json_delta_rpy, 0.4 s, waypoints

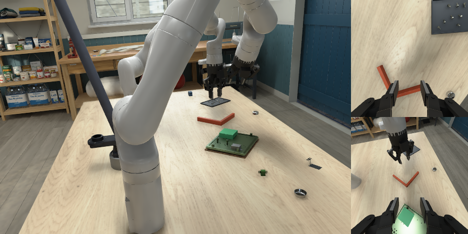R 461 107 1002, 0 66 -75, 99 -13 -11, 44. L 448 365 878, 0 -1 -100, 91 41 0, 45. Camera 71 -945 1265, 12 93 -34, 99 -16 -7

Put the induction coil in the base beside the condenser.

{"right": {"position": {"x": -0.1, "y": 24.1, "z": 6.0}, "rotation": {"roll": 3.0, "pitch": -7.0, "yaw": 7.0}}, "left": {"position": {"x": -9.5, "y": 147.7, "z": -3.2}, "rotation": {"roll": 0.2, "pitch": 0.2, "yaw": 23.2}}}
